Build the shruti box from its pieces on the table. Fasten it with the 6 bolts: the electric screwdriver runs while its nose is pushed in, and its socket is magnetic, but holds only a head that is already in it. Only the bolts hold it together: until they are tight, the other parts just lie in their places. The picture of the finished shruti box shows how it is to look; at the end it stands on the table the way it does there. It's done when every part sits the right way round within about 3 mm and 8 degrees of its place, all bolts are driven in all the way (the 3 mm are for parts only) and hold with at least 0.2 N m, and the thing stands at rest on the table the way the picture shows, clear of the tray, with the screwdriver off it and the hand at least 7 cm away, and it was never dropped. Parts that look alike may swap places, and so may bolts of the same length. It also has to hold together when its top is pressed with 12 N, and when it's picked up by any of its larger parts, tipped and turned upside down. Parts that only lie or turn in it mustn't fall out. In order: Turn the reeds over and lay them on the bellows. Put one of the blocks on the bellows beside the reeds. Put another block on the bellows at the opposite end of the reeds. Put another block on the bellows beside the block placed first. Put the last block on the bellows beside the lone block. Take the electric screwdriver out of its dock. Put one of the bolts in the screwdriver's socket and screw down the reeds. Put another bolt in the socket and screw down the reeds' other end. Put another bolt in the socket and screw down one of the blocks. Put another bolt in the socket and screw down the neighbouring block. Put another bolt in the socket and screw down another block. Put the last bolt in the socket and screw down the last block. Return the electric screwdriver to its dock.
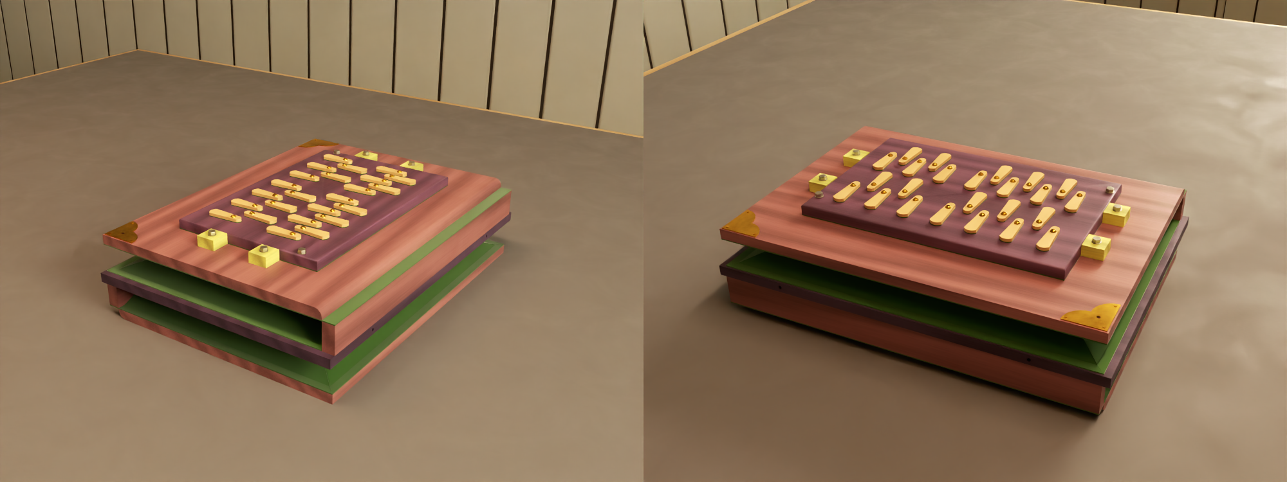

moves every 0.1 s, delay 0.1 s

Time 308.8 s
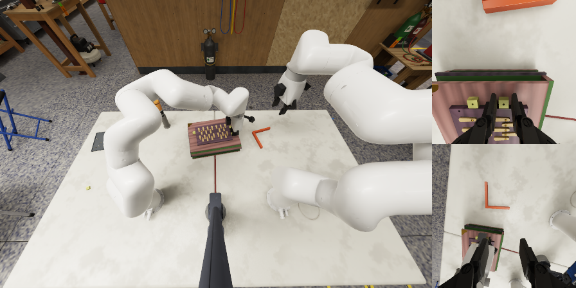C558 R572615371500600500535500407050e571557264 L526670378500600499519499402024e449570317

L481470493500490500500
L467477488500483500500
L456489483500478501500
L451495481499475501500
L453493482500475500500
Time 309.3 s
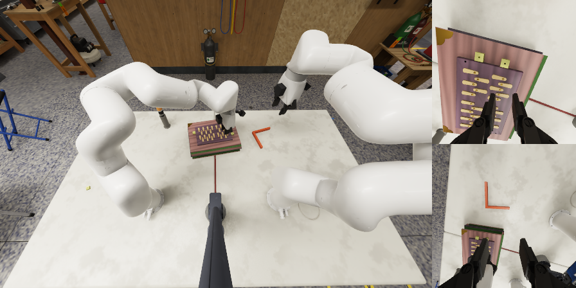C558 R572615371499600500535500407050e571557264 L510659372500600500546500411027e438560307

L450494483500474500500
L452495481499475500500
L453494482499476500500
L452493482500475501500
L453494482500476501500
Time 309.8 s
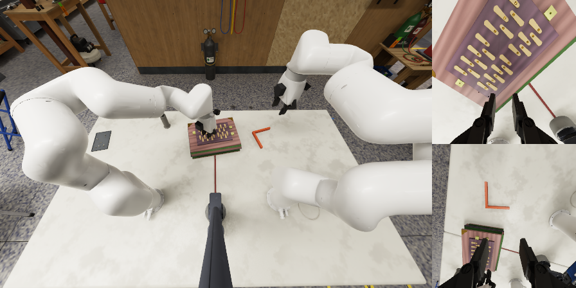C558 R572615371499600500536500407050e571557264 L484655362501600500582499442027e421553289

L452494482499475500500
L451495481499475500500
L453497482500476501500
L451498482499475501500
L452499482499475500500
